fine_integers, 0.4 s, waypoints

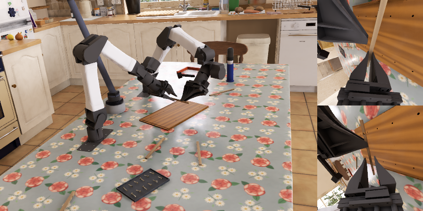R 309 27 840, 41 56 -72, -33 -64 -69, 22. L 353 29 832, -32 -65 -69, 40 57 -72, 8. Camera 767 -1321 1389, -34 86 -38, 94 34 -7
30852,2690,83989,-23226,6141,-3584,2222,35254,2852,83175,-7712,-26586,11614,848

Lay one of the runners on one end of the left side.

31753,3346,82903,-23176,6210,-3496,2222,35311,2930,83160,-7752,-26623,11635,580
